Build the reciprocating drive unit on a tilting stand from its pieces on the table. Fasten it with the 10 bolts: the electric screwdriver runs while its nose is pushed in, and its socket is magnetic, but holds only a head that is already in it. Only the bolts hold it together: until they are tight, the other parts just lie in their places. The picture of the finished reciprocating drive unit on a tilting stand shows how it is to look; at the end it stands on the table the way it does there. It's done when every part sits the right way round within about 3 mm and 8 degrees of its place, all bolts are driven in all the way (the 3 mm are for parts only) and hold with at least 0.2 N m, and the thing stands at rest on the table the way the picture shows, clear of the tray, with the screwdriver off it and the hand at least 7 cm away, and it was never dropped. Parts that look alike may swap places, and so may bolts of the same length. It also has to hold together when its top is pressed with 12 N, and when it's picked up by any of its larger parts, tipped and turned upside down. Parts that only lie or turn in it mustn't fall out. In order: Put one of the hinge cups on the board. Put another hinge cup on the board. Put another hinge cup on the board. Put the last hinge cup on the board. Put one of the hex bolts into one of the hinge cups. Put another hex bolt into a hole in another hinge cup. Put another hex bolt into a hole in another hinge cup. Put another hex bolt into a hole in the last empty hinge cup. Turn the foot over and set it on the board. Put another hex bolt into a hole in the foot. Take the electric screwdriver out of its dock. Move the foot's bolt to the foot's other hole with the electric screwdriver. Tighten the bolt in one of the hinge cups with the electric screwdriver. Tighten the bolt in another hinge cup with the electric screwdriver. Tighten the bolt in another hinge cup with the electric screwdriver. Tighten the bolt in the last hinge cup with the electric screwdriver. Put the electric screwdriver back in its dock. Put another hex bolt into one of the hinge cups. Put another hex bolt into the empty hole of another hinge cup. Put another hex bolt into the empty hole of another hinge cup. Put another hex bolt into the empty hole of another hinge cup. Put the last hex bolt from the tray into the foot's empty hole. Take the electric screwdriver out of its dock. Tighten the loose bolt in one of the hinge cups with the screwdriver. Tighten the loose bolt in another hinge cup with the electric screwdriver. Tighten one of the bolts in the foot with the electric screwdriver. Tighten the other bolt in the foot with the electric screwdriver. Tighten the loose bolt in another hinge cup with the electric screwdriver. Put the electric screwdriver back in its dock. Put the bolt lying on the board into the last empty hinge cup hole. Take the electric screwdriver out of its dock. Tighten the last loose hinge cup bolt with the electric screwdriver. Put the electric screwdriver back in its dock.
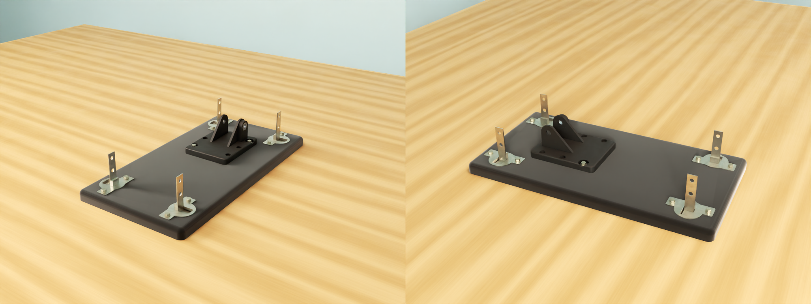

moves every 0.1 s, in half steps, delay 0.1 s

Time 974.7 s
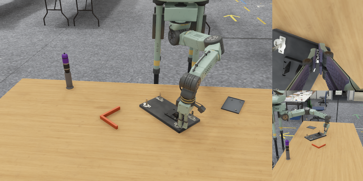C531 R558688490499599513446511416004e603616559

hold
hold
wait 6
R498500501
hold
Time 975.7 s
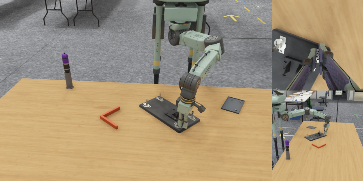C531 R558688490499599513446511416004e603616559

R500500502
R502500500
R504500501
hold
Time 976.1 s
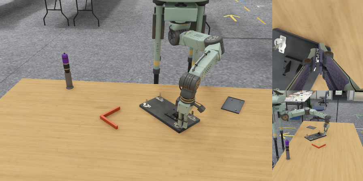C531 R558688490499599513446511416004e604616559

R502500499
hold
R500500498
R500500498
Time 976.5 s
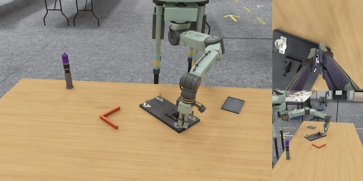C531 R558688490499599513446511416004e604616559

hold
R499500498
hold
R497502497
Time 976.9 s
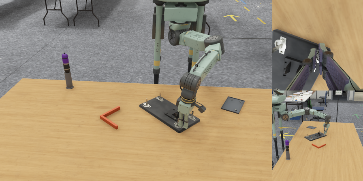C531 R558688489499599513446511416004e603616559

R498502500
R498500501
hold
R498500500
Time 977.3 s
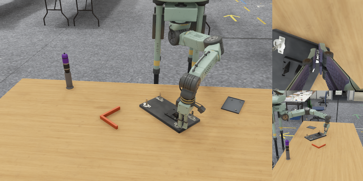C531 R558688489499599513446511416004e603617559

R498500500
R500500502
hold
hold
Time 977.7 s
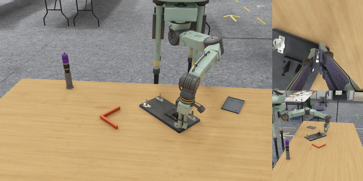C531 R558688489499599513446511416004e603616559

R502500500
hold
hold
hold
hold
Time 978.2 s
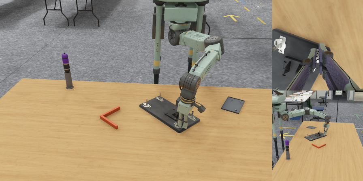C531 R558688490499599513446511416004e603616559

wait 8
R497500503
R497500505
hold
R502500500
hold
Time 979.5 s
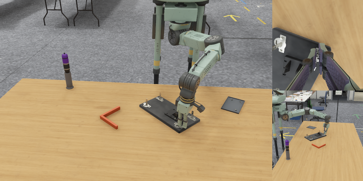C531 R558688490499599513446511416004e604616559

R504500499
hold
R504500499
R502500499
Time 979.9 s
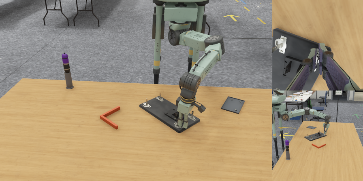C531 R558688490499599513446511416004e604616560

hold
R500500498
R500500498
R501500496
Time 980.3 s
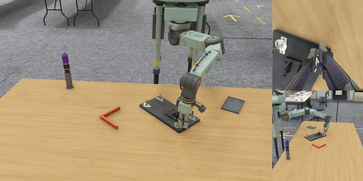C531 R559688490499599513446511416004e604617559

hold
R499500498
R499500498
R499500498
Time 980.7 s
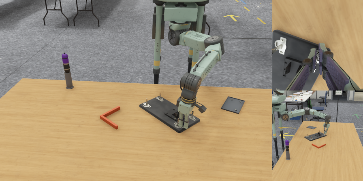C531 R558688489499599513446511416004e603617559

R499502498
R496502499
hold
R498500501
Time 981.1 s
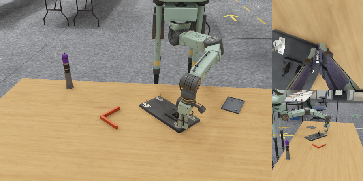C531 R558688489499599513446511416004e603617559

R498500501
R498500501
R497500503
hold
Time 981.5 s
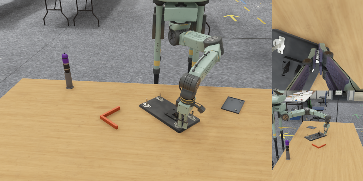C531 R557688489499599513446511416004e603617559

R499500504
R501500502
hold
R506500499
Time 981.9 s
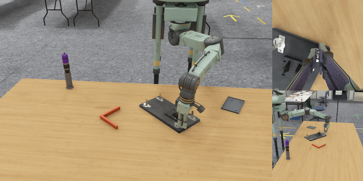C531 R557688490499599513446510416004e603617559

R505500497
hold
hold
hold
